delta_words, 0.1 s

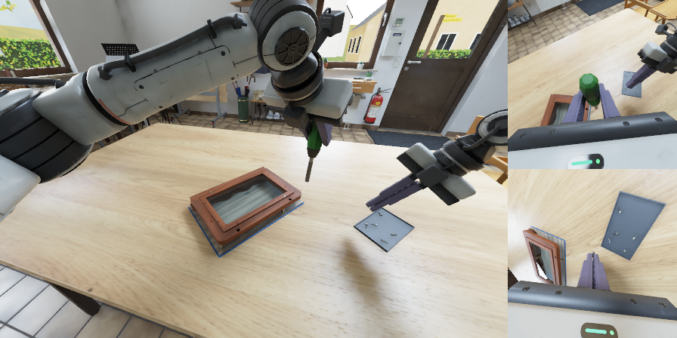R 314 338 345, -46 86 19, 54 45 -71, 2. L 145 164 383, 45 70 55, 77 1 -64, 30. Base. Camera 437, 0 55 84, 100 0 0

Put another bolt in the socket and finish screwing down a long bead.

R left 22 up 8 near 1 tipaway 15 ccw 19 tipleft 4 open 2 L right 11 up 6 near 18 tipaway 0 close 29
